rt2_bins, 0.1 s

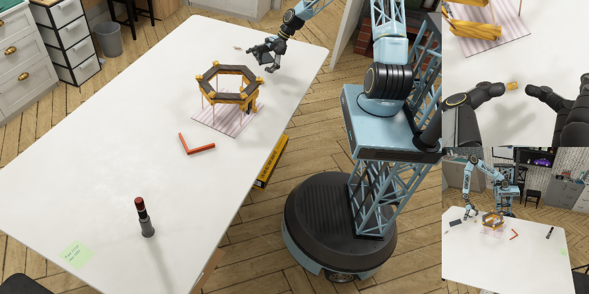R 496 -466 103, 47 26 -84, 56 -82 6, 36, tips 0 -31 158, 30 124 157, 0 28 160, -30 124 157. Base. Camera 569 1095 1154, 6 -68 -73, -100 -10 0

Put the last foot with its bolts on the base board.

0 128 128 126 123 137 118 194 128 128 128 128 128 128 128 128 128 128 128 128 128 128 128
